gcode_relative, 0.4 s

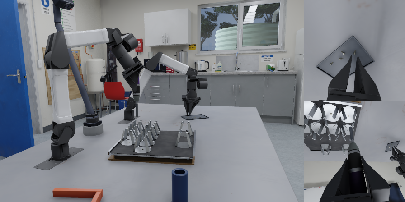R 249 -21 233, 48 26 -84, -47 88 0, 33. L 412 410 34, 0 2 -100, -96 28 1, 13. Camera 672 -941 344, -34 93 -16, 94 34 -3

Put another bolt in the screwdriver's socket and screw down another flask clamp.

T1 G91 G1 X0.0 Y0.0 Z0.0 A0.0 B0.0 C0.0 S22.9
T2 G91 G1 X0.0 Y0.0 Z-1.6 A0.0 B0.0 C0.1 S12.7
